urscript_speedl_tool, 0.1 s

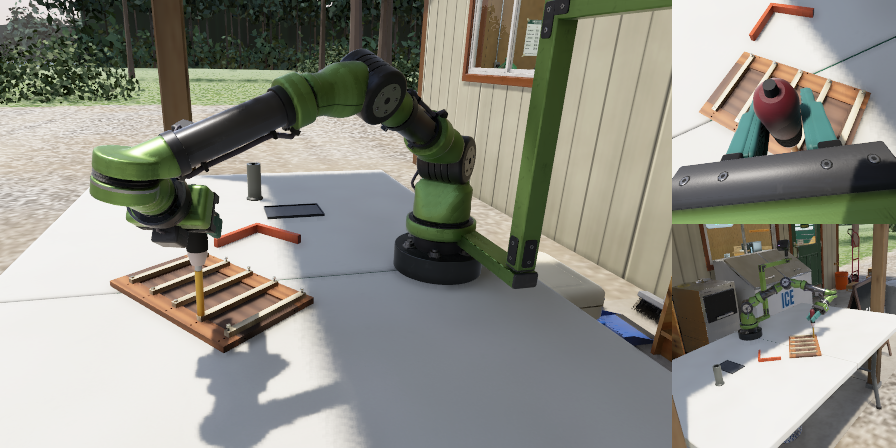R -189 228 634, 6 54 84, 100 0 -7, 35. Camera 382, 1 33 94, 100 -2 0

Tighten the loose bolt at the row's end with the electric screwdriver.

speedl(in_tool([0.000, 0.000, 0.000, 0.00, 0.00, 0.00]), a=5)
rq_move(187)
